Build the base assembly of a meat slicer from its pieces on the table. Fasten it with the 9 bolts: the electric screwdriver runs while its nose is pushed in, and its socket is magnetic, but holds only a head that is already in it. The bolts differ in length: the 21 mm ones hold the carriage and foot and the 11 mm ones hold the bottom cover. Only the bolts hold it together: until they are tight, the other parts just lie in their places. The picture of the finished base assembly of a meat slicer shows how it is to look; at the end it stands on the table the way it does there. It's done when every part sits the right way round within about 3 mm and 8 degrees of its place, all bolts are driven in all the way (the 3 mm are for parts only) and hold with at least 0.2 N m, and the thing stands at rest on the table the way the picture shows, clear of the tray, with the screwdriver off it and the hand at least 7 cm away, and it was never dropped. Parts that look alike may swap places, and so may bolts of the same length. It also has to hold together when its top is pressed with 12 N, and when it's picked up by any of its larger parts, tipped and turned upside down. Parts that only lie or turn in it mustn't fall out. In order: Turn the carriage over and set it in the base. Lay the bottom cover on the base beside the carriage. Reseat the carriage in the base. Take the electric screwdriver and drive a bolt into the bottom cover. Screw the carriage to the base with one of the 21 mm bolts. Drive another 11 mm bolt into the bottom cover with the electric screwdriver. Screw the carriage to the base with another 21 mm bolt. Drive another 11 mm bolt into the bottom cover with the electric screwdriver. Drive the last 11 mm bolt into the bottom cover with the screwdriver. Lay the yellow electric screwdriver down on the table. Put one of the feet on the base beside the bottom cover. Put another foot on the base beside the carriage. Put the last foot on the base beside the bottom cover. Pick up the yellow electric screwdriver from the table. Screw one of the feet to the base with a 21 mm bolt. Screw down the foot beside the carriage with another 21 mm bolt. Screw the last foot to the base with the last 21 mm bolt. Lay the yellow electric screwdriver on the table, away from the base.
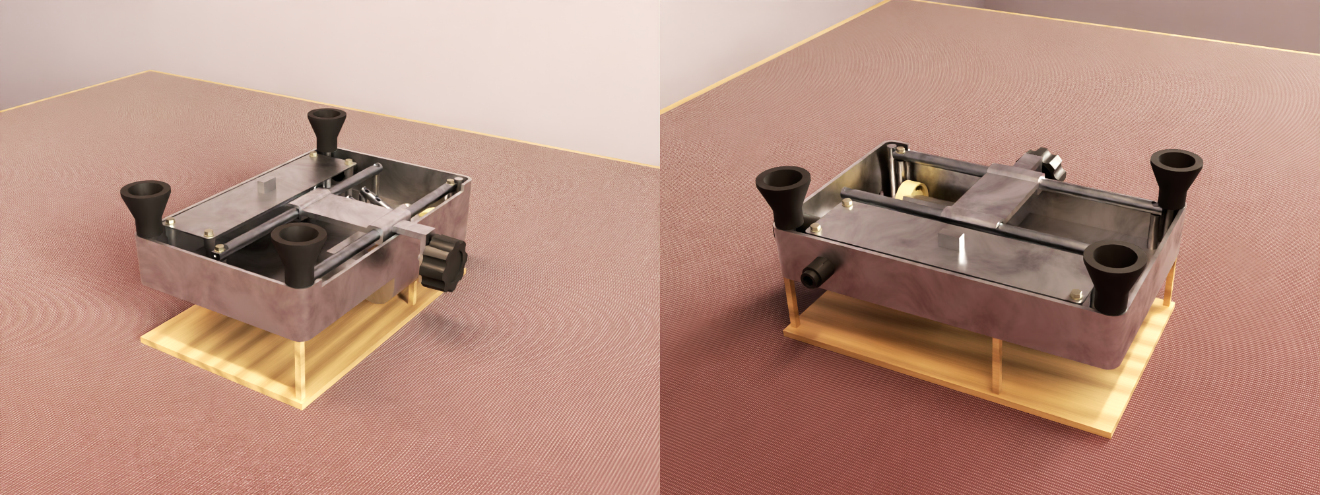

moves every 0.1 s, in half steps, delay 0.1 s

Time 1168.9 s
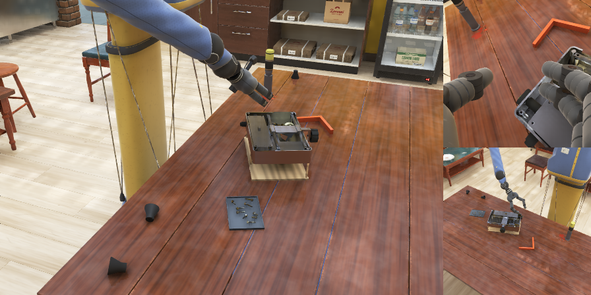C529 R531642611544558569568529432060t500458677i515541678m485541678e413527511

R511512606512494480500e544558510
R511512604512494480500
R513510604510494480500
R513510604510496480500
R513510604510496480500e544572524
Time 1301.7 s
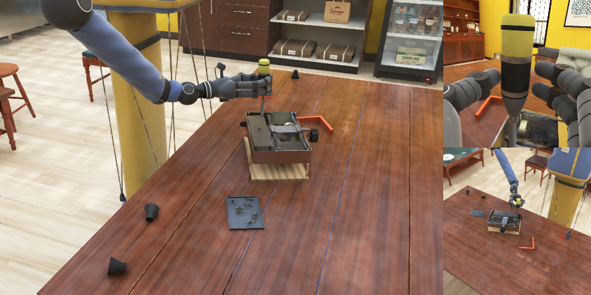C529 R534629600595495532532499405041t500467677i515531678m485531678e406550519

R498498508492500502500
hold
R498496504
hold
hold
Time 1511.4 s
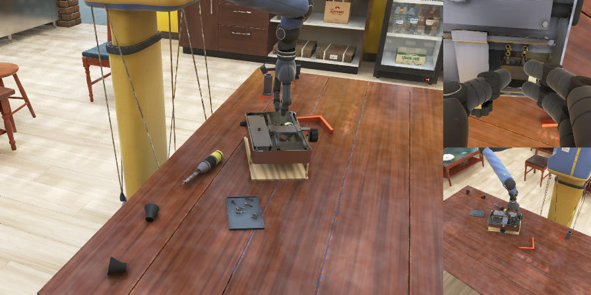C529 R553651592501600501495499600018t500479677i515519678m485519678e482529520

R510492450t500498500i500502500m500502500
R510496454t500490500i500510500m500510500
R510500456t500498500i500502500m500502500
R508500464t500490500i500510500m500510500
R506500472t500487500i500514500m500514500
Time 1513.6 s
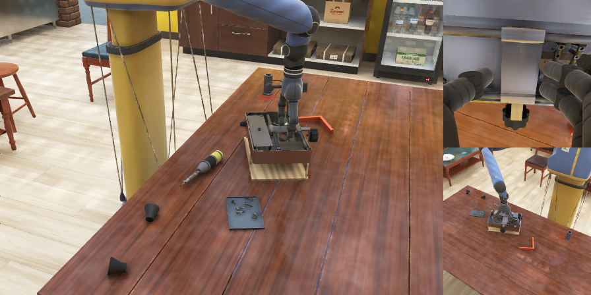C529 R556660575500600501495499600061t500458677i515541679m485542678e475530518

hold
hold
hold
hold
R498498502
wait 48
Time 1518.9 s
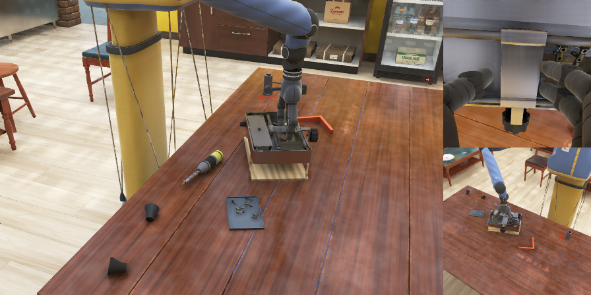C529 R555661575501600501495499600061t500458677i515541679m485542678e475531518

R498496500
hold
R500496498
hold
hold
hold
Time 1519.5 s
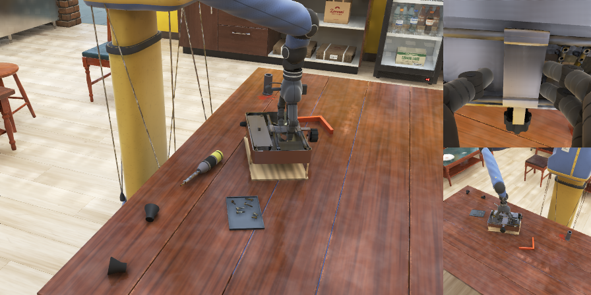C529 R555661574501600501495499600061t500458677i515542678m485542678e474531518

R498496502
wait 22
R500498502
R500498500
hold
hold
hold
Ri500499499
hold
hold
hold
Rm500499500
Rm500499499
hold
Ri500498500m500498499
R500496502
Rm500498500
hold
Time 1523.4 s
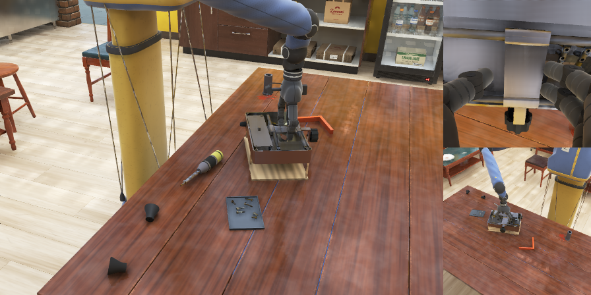C529 R556661574501600501495499600061t500458677i515542678m485542677e474531518

hold
hold
hold
hold
Rm500499501
Ri500498501
hold
hold
hold
hold
Ri500499499m500499499
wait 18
Rm500499500
hold
hold
hold
hold
hold
hold
hold
hold
Rm500500501
hold
Ri500500499
hold
Rm500500499
Ri500499500
hold
hold
Ri500499501
hold
hold
hold
hold
R498494504
R498492508
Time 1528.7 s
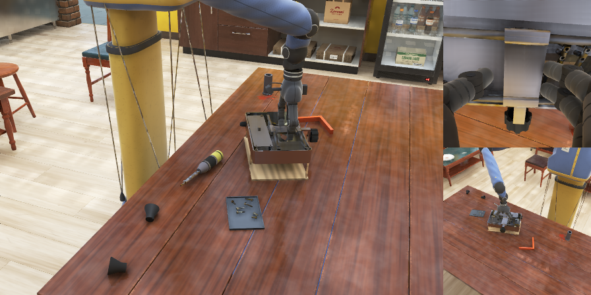C529 R556661574501600501495499600061t500458677i515542678m485542678e474531518

R498480508
R496466504
R494452502
R492444502i500500499
R488434498
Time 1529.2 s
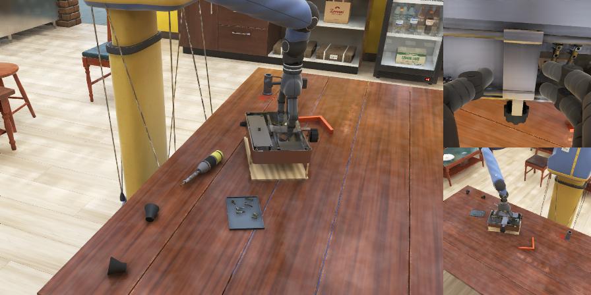C529 R555655575501600501495499600061t500458677i515541678m485542678e473528517

R482428494i500501500e476462484
R480428496
R482434498e486448488
R488448500e494450492
R492460498
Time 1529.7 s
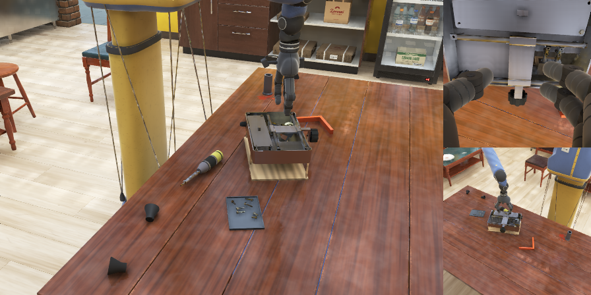C529 R551637573501600501495499600062t500458677i515542678m485542678e468517513

R492478500
R496488500
hold
hold
hold
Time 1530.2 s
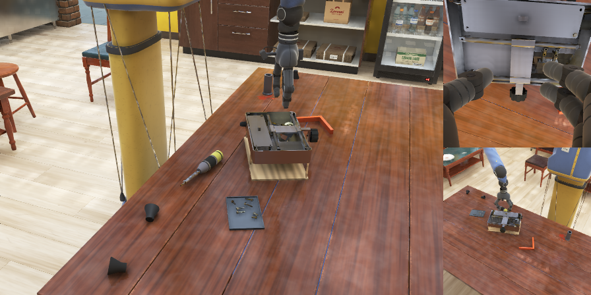C529 R550632573501600501495499600062t500458677i515542678m485542678e467513512

hold
hold
hold
hold
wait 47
R494496502500506500500
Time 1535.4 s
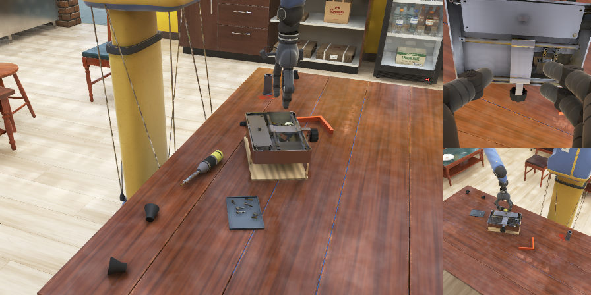C529 R550632573501600501495499600062t500458677i515542678m485542678e467513512

R486492500500516500500
R476488496500524500500e476486492
R468486494500530500500i500499500m500499500e472472490
R464486494500534500500
R464488494500538500500e462488492
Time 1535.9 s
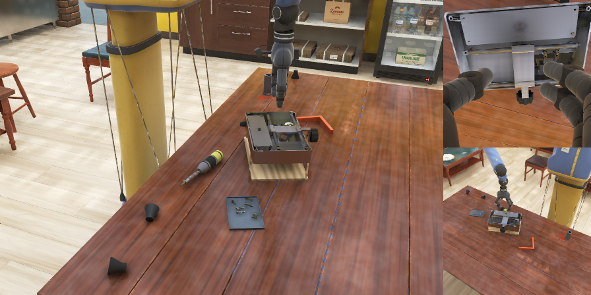C529 R545630572501600501511499599062t500458677i515542678m485542678e463510511

R462494492500538500500
R464498492500538500500
R464504494500536502500
R462504492500536500500
R462506490500536500500
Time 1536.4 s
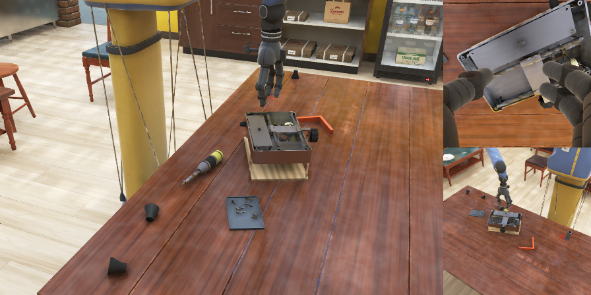C529 R536630569501600501545499589061t500458677i515541678m485541678e453509509

R460508490500538500500
R462510492500538500500
R462512490500536500500
R464514490500536500500
R462516490500538500500t500501499i500499500m500499500
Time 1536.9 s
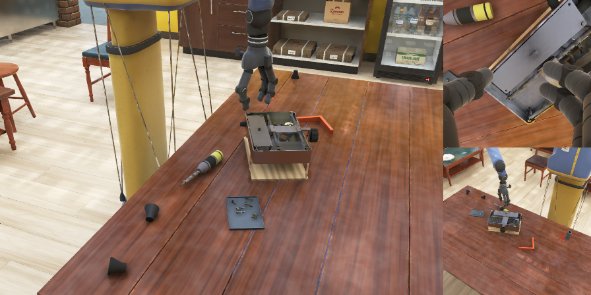C529 R525633566501600500573499568061t500458677i515541678m485541678e442510508

R460518492500538500500e462498498
R460518492500536500500
R462520492500536500500
R462522490500538500500
R462524490500538502500
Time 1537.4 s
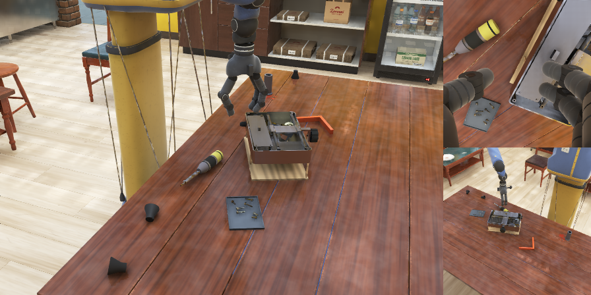C529 R516639563501600500592499539059t500459676i515541678m485541678e432511508

R462524492500536500500
R462524494500536500500
R460526494500536500500
R462528496500536500500
R462530494500538500500
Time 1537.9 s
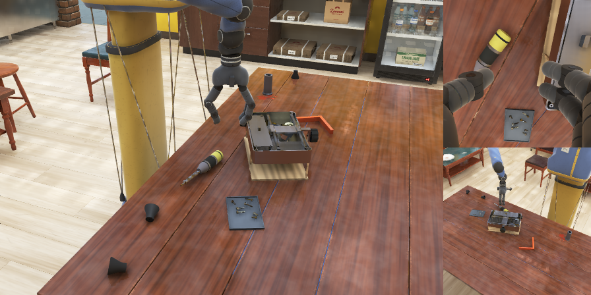C529 R505646560500600500600500505059t500459676i515541678m485541678e423513508

R464534494500538500500
R462540492500536500500e474500504
R462544492500536498500
R462542492500534498500
R466540492500530500500
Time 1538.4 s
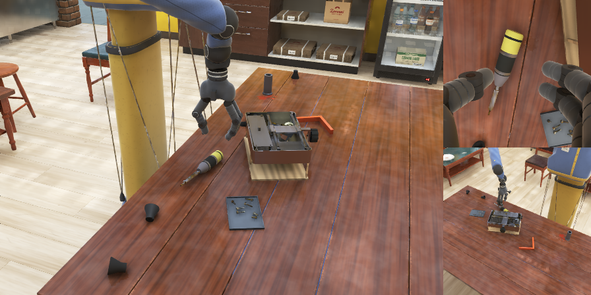C529 R496657557500600500595500470059t500459676i515541678m485541678e416513509

R474532492500526500500
R480526494500520498500
R484518498500514498500
R488508502500510500500
hold
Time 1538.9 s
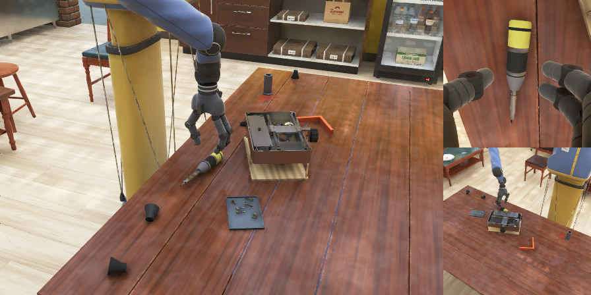C529 R489666555500600500586500450059t500459676i515541678m485541678e413515510

hold
hold
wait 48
R500498502t500502500i500498500m500498500
R498514500
R498532500498498500500t500507499i500494499m500495499
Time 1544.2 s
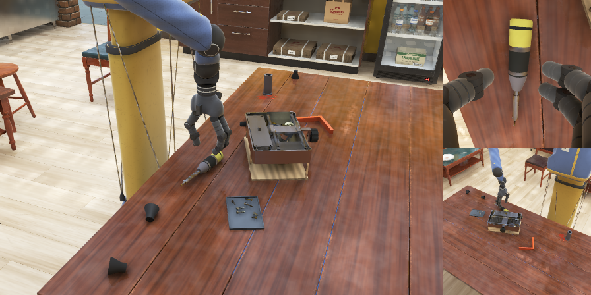C529 R489667555500600501585500448058t500459676i515540678m485540678e413515510

R498542502t500511498i500491498m500491498
R498540502t500512498i500490498m500491498
R498536502t500497501i500502501m500501501e516512500
R498534502
R502528504
